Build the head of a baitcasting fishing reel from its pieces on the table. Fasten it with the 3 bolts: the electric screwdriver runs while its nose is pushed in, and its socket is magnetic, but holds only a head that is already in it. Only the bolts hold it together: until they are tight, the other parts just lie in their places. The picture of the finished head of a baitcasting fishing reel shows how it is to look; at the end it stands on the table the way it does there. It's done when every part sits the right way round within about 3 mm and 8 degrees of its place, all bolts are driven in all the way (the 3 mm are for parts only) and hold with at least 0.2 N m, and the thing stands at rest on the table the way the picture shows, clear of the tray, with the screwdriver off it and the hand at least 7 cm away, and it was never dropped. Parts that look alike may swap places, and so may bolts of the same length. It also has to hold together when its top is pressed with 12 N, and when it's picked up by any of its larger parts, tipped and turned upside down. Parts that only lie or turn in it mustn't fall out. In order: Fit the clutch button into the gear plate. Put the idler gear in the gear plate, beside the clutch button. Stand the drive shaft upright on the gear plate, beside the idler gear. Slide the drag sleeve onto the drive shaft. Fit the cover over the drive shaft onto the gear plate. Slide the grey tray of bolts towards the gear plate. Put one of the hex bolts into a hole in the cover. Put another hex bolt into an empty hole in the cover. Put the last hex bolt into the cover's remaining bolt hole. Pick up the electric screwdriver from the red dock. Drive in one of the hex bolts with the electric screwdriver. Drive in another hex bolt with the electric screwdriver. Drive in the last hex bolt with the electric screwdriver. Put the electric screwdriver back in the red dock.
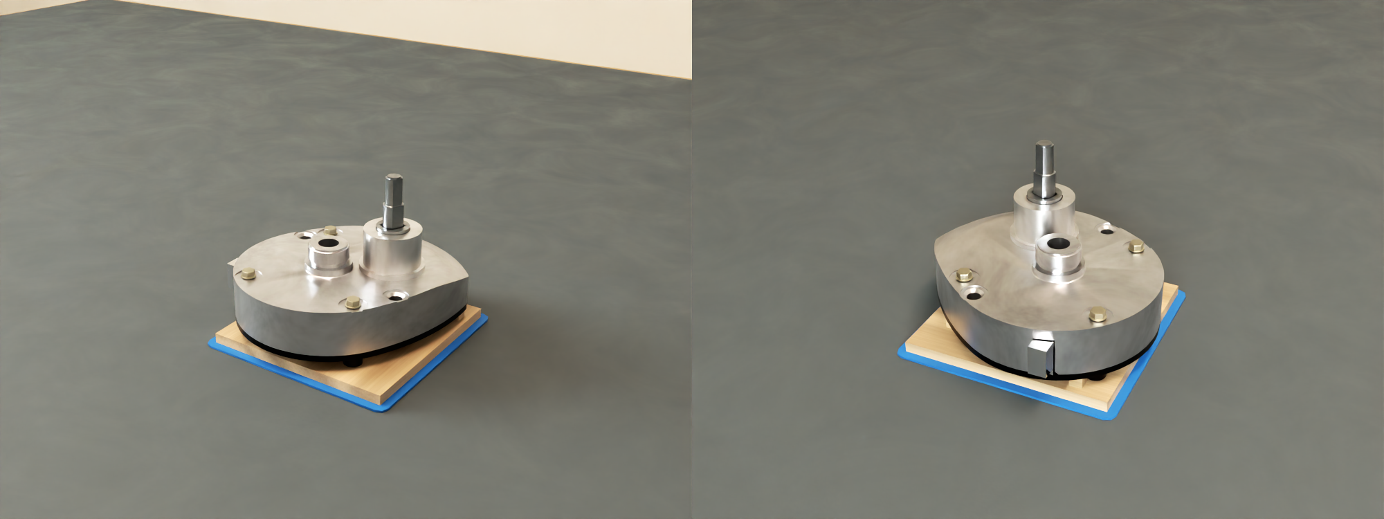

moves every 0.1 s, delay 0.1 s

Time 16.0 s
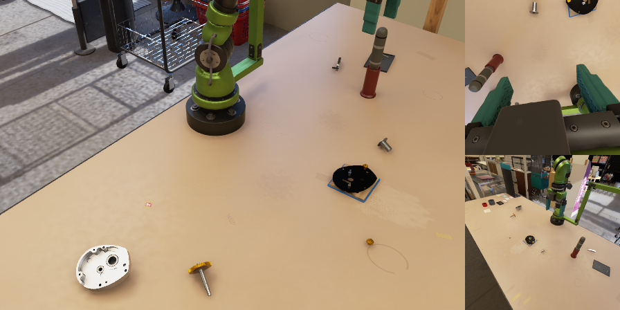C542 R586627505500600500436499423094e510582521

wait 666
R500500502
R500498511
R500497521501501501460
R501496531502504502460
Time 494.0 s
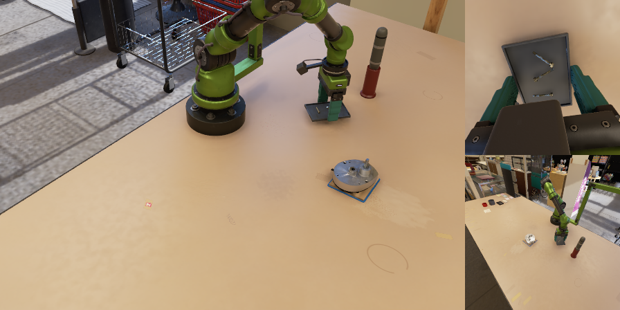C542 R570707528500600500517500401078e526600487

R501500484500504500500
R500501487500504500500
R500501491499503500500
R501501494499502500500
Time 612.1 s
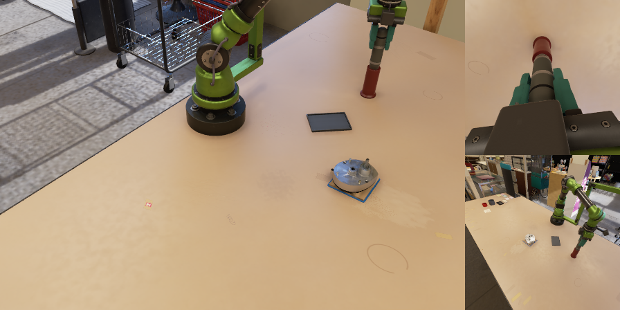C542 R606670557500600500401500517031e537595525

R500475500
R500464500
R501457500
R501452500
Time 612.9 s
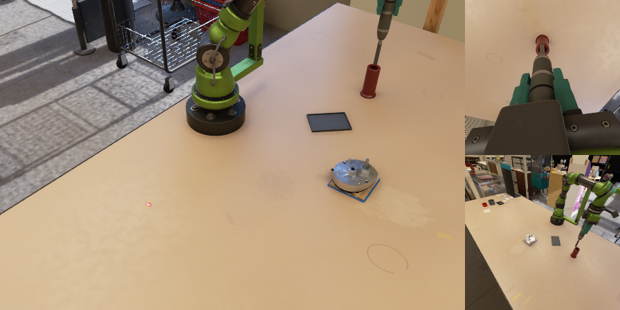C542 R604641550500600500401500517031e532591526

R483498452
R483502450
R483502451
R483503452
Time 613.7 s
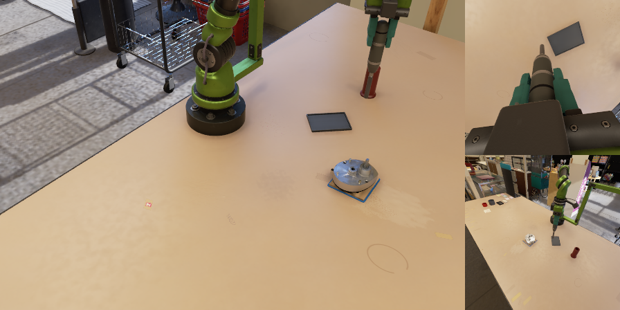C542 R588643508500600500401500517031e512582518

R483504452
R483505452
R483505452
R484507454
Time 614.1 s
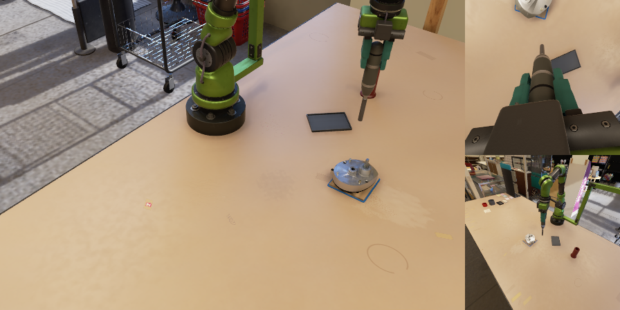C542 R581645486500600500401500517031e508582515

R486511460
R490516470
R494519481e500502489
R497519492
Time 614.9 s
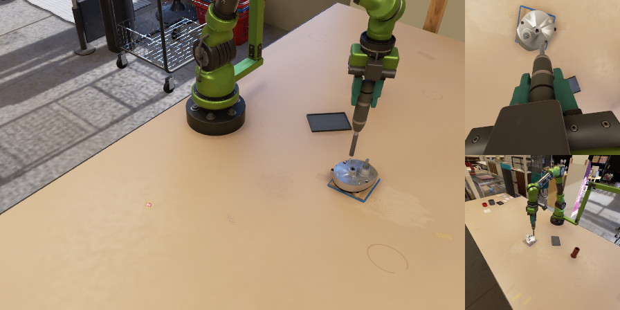C542 R575657470499600500401499517031e509583508

hold
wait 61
R500502500
R499504501
R499504501500500499500
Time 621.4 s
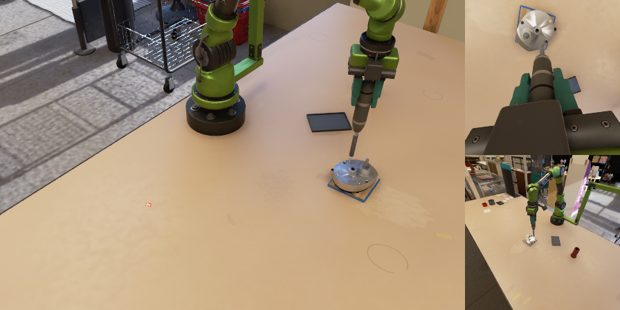C542 R575658470499600500401499517031e509583508

R500503501
R500503501499500500500
R500504501499500500500
R500503501
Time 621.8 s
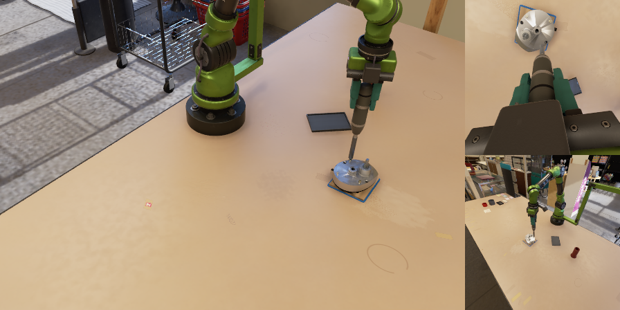C542 R575660470500600499401500517031e509583508

R500503501
R500503500
R500502500
R500502500
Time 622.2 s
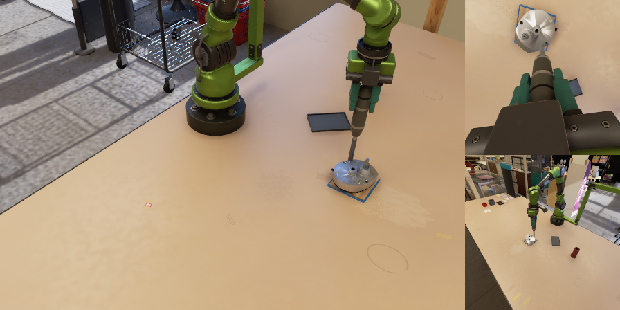C542 R575661470500600499401500517031e509583508

R500503500
R500504500
R500504500
R500504500
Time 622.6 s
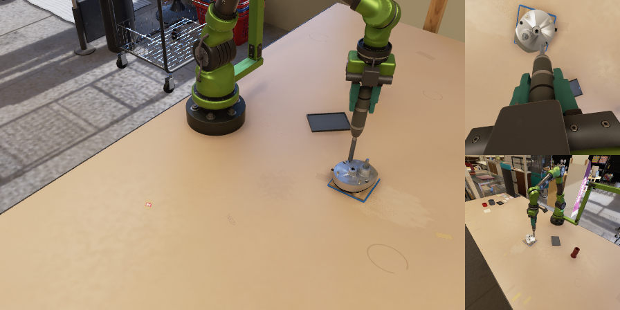C542 R575662470500600499401500517031e509583508

R500505500
hold
R500505499
hold
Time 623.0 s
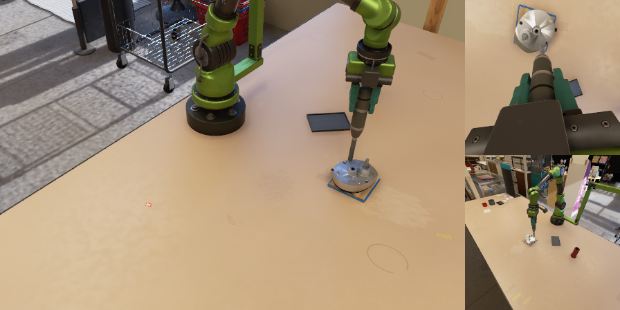C542 R575662470500600499401500517031e509583508

R500504500
hold
R500504500
hold
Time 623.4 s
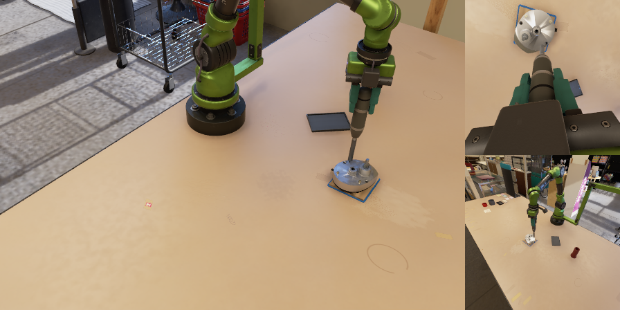C542 R575662470500600499401500517031e509584508

hold
hold
R499505500
hold
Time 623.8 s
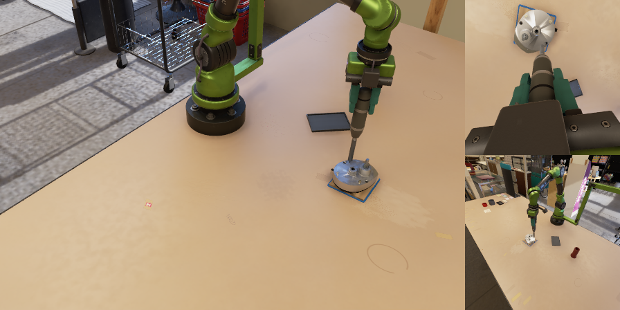C542 R575662470500600499401500517031e509584508

hold
hold
hold
hold
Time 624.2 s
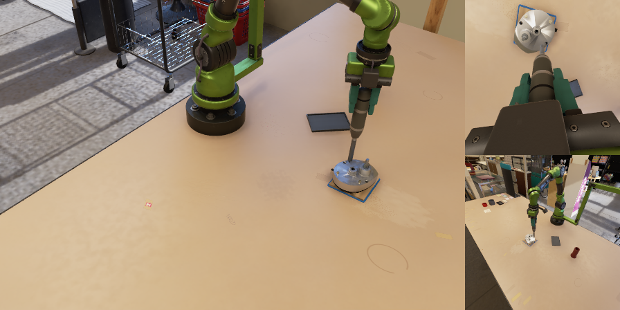C542 R574663470500600499401501517031e509583508

R500505500
hold
hold
hold
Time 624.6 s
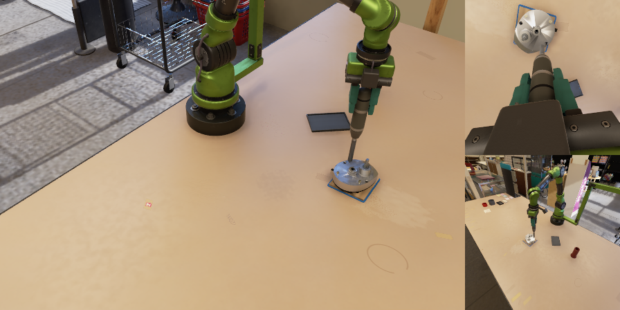C542 R575663470500600499401500517031e509584508

hold
hold
R500505499
hold
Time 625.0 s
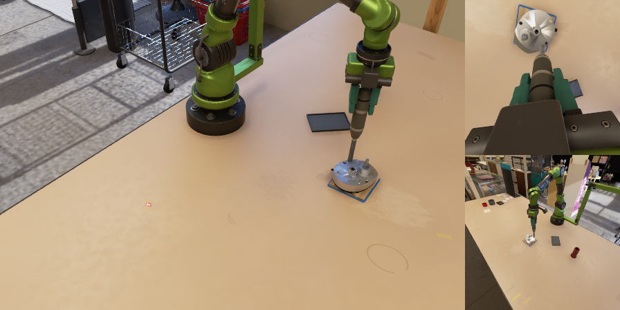C542 R575663470500600499401500517031e509584508

hold
hold
hold
R500505500
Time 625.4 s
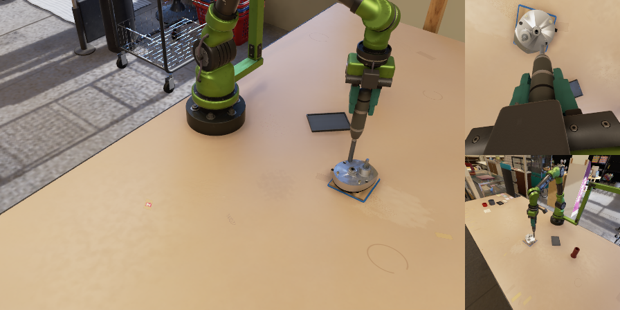C542 R575663470500600499401500517031e509584508

hold
hold
hold
R500505500
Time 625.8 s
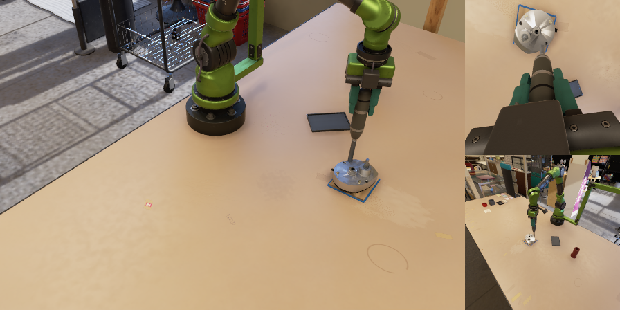C542 R575663470500600499401500517031e510584508

hold
R500505500
hold
hold
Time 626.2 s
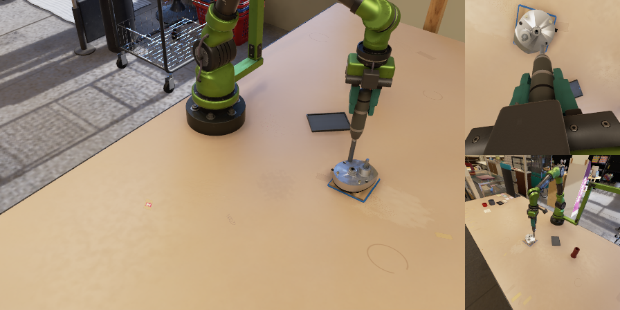C542 R575663470500600499401500517031e510584508

R500505500
hold
R500505500
R500506500
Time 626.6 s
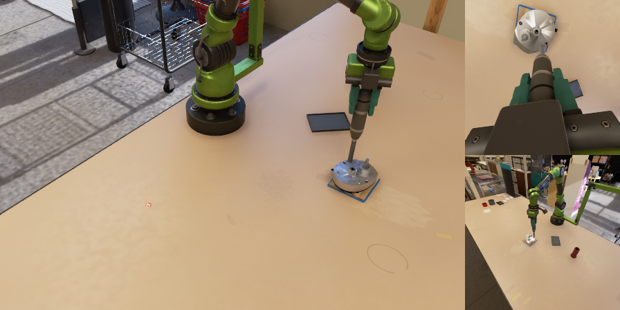C542 R575663470500600499401500517031e510584508

hold
hold
hold
hold
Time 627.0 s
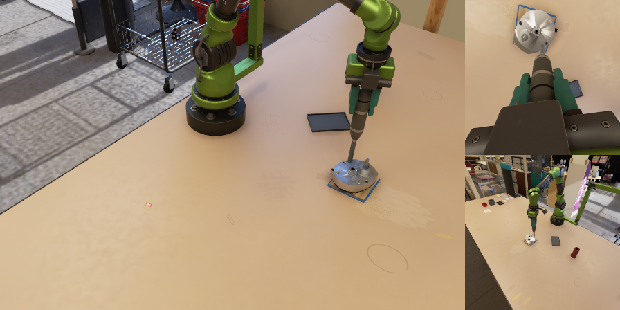C542 R575664470500600499401500517031e510584508

hold
hold
hold
hold
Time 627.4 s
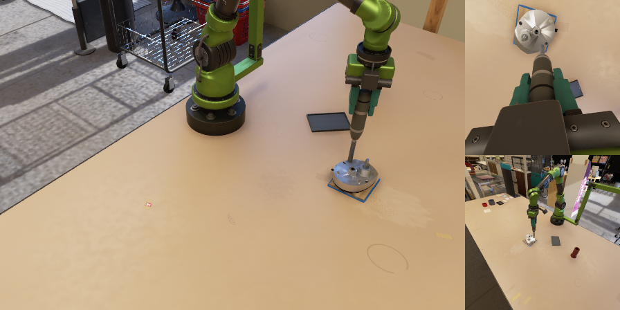C542 R575664470500600499401500517031e510584507

hold
hold
hold
hold
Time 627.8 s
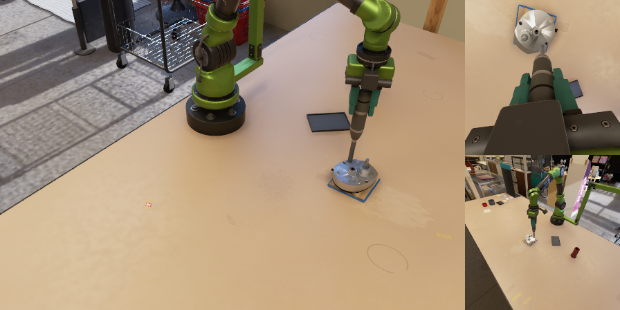C542 R575664470500600499401500517031e510584507

hold
hold
hold
hold
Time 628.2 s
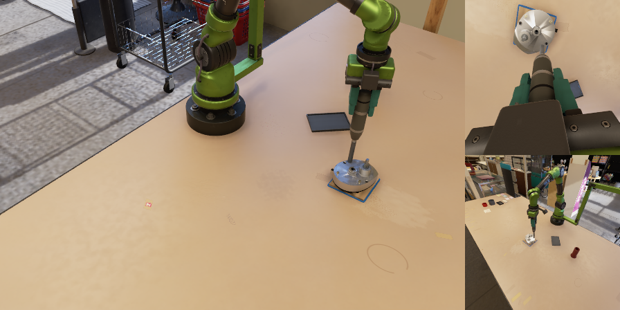C542 R575664470500600499401500517031e510584507

hold
hold
hold
hold
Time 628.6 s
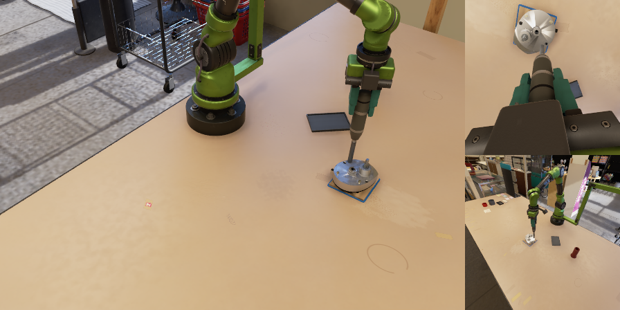C542 R575664470500600499401500517031e510584507

hold
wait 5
R500502500
R500500500
R500499500
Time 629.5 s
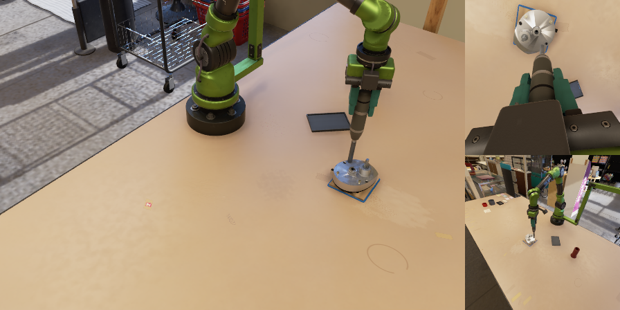C542 R575664470500600499401500517031e510584508

R500497500
R500495500
R500492500
R498487497
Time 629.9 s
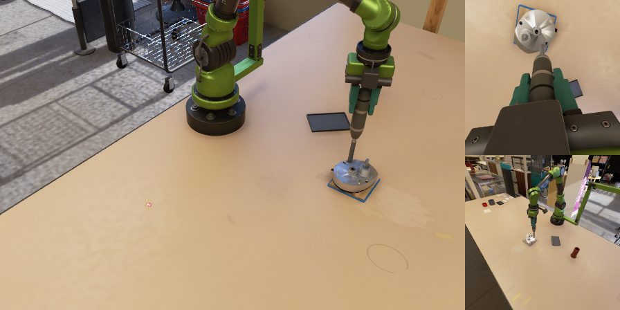C542 R575663470500600499401500517031e509583508

R495486494
R490488488
R486492482
R484496481
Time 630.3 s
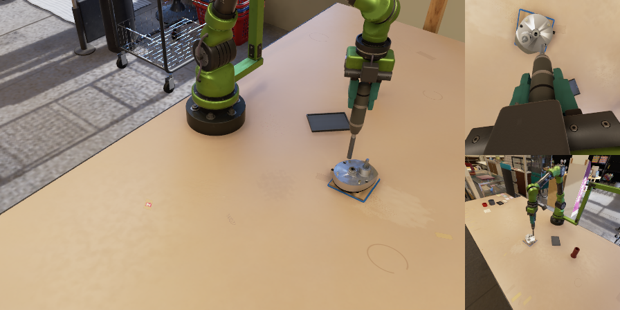C542 R572658467500600499401501517031e508583509

R485499482
R489503487
R493506491
R496504495
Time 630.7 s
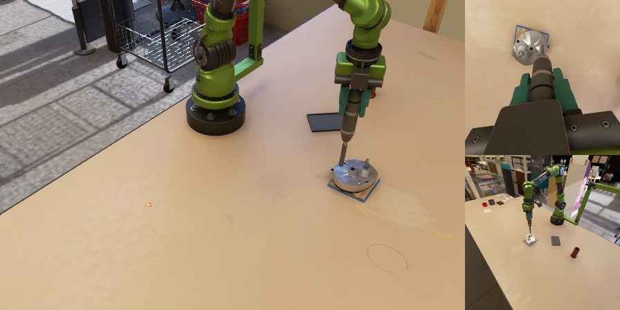C542 R566657460501600499401501517031e506583508

hold
R500499500
hold
hold
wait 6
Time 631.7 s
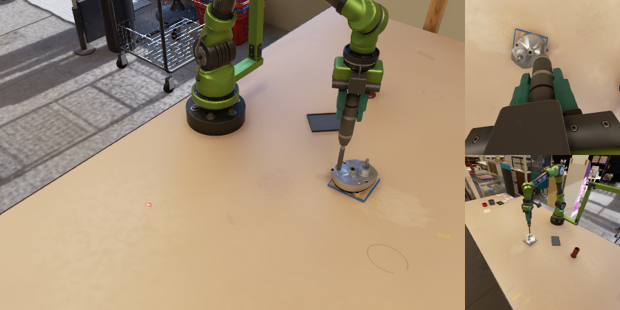C542 R565659459500600499401501517031e506583507

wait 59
R500501499
R500502498
R499502498501501499500
R499502499
R500503500
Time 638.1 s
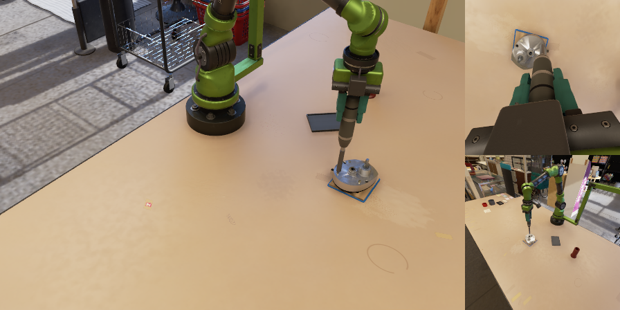C542 R565660458501600500402501518031e506583507

R500503500
R500502500
R500503500
R500504500
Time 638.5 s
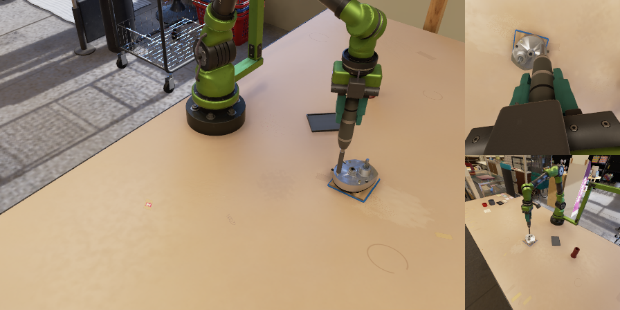C542 R565661458501600500402501518031e506583506

R500505500
R500505500
R500505500
R500505500
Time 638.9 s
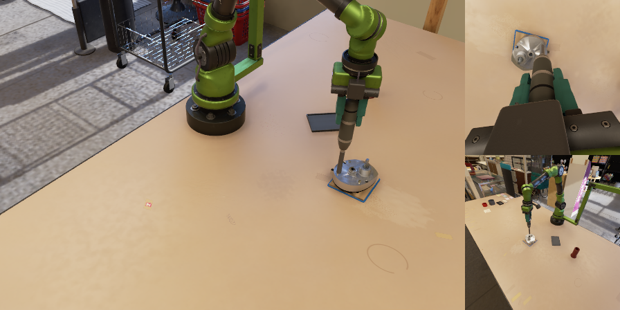C542 R565661458501600500402501518031e506583506

R500505500
R500506500
hold
R500504500
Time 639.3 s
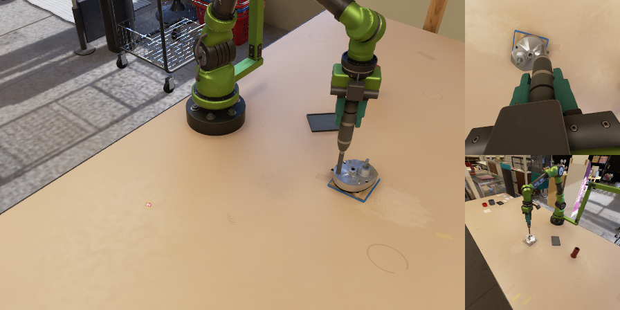C542 R565662458501600500402501518031e507583506

hold
hold
R500504500
hold
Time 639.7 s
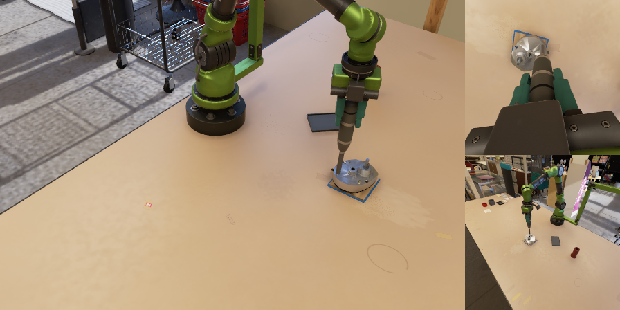C542 R565662458501600500402501518031e507583506

R500505500
hold
hold
hold
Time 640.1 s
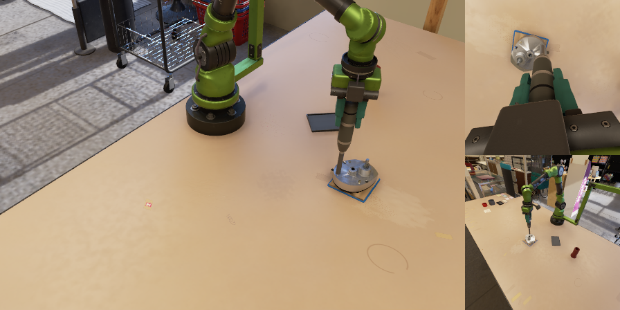C542 R565663458501600500402501518031e507583506

hold
hold
hold
hold
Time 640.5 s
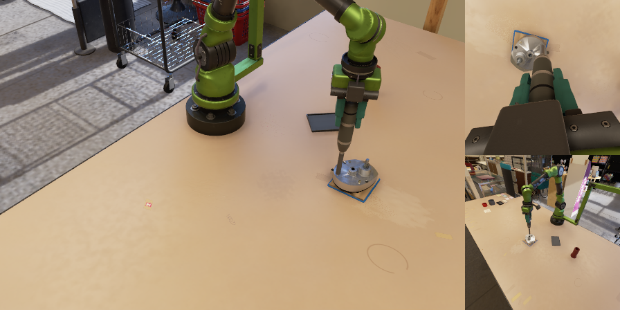C542 R565663458501600500402501518031e507583506

R500504500
hold
R500505500
hold
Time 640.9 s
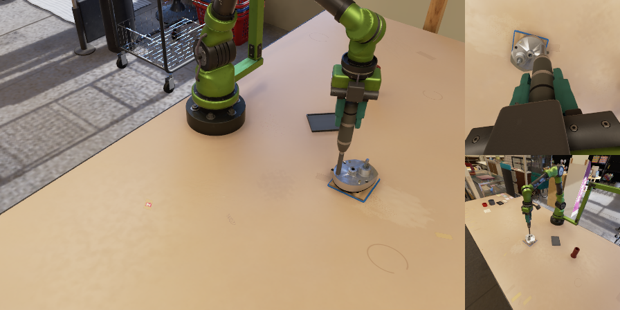C542 R565663458501600500402501518031e507583506

hold
hold
hold
R500505500
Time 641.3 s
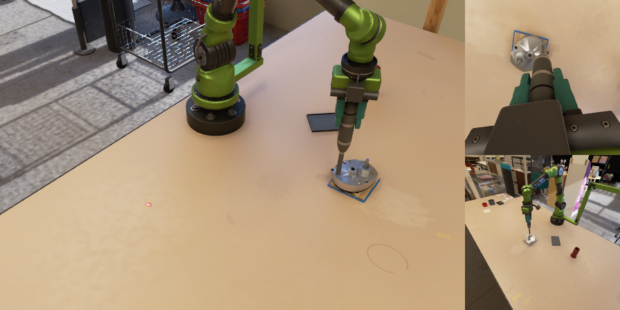C542 R565663458501600500402501518031e507583506

hold
hold
hold
hold
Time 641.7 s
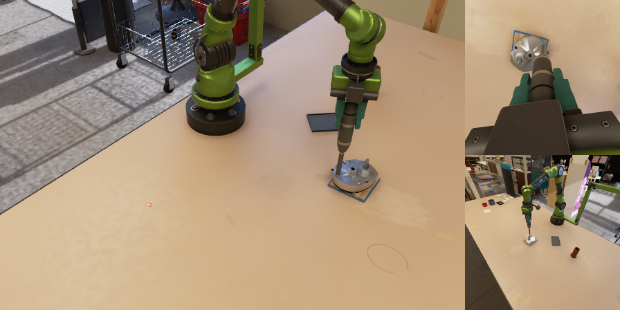C542 R565663458501600500402501518031e507583506

hold
R500505500
hold
hold
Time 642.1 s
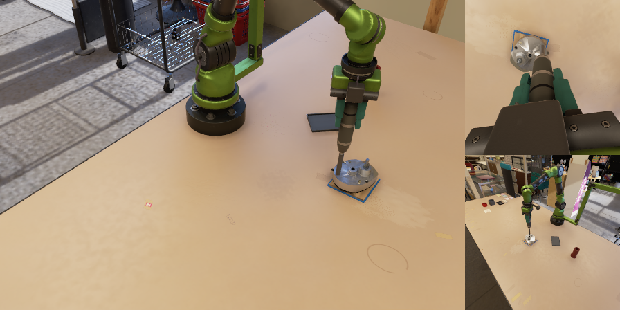C542 R565663458501600500402501518031e507583506

hold
hold
hold
hold
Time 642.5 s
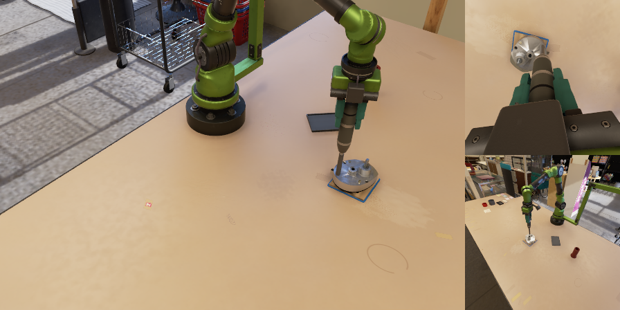C542 R565663458501600500402501518031e507583506

hold
R500505500
hold
hold
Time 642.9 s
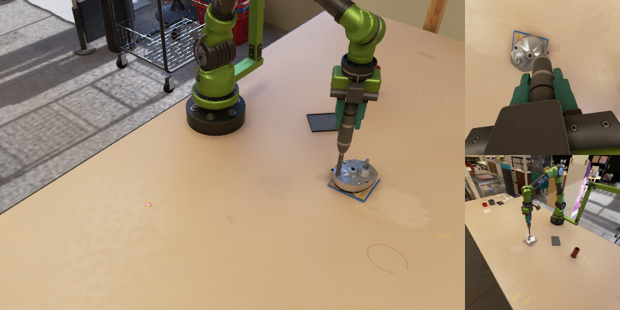C542 R565663458501600500402501518031e507583506

hold
R500505500
hold
hold
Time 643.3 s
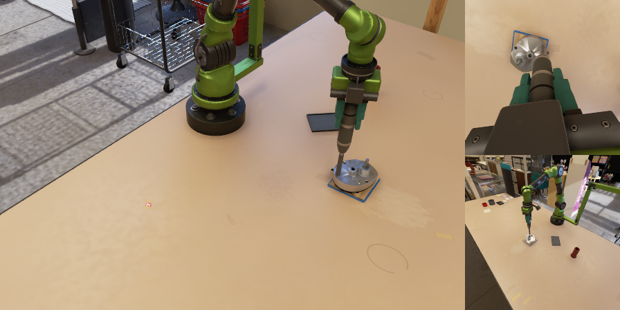C542 R565664458501600500402501518031e507584506

hold
hold
hold
hold
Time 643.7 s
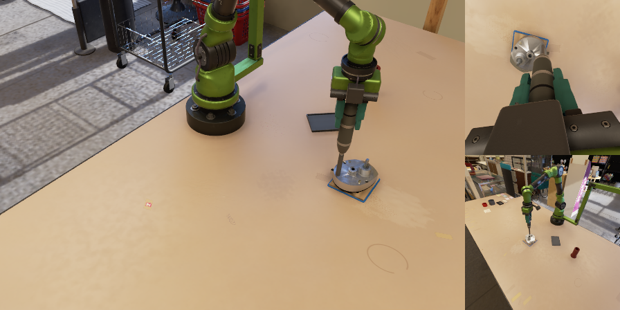C542 R565664458501600500402501518031e507584506

hold
hold
hold
hold
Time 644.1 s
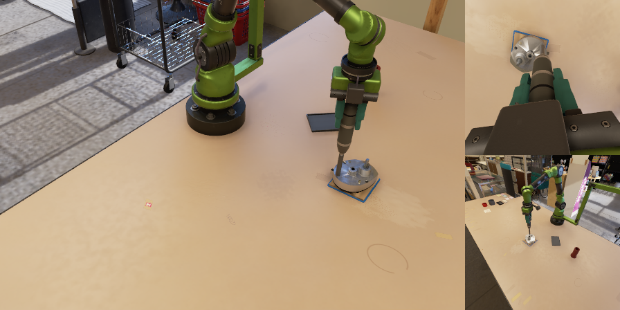C542 R565664458501600500402501518031e507584506

hold
hold
hold
hold
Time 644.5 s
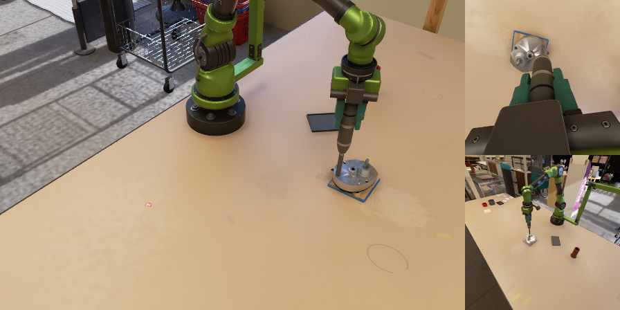C542 R565664458501600500402501518031e507584506

hold
hold
hold
hold
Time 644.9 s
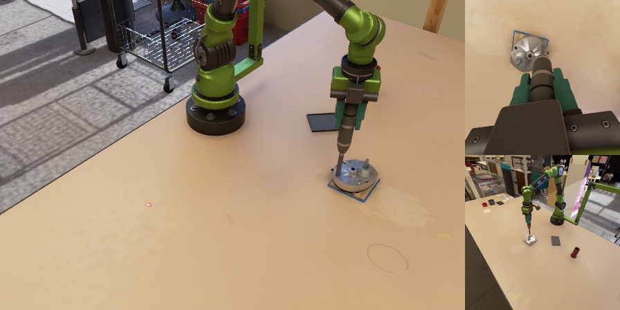C542 R565664458501600500402501518031e507584506

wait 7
R500502500
R500500500
R500498500
R500497500
R500495500
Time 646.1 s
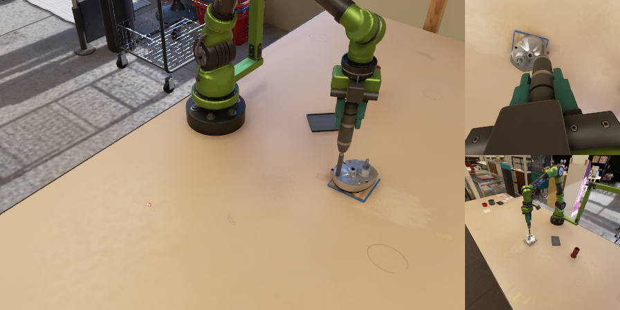C542 R565663458501600500402501518031e507583506

R502490499
R507483496
R513484492
R521491487
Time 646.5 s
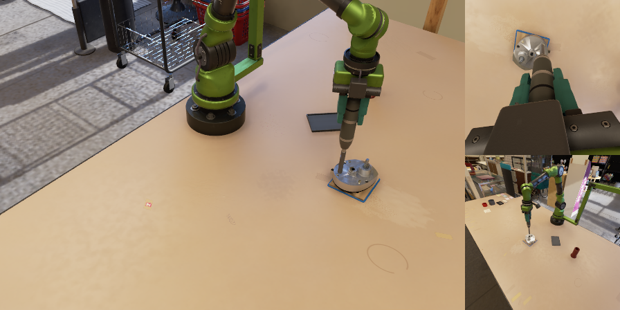C542 R566659457501600500402501518031e507584506

R524498485
R519504488
R512505492
R506503497
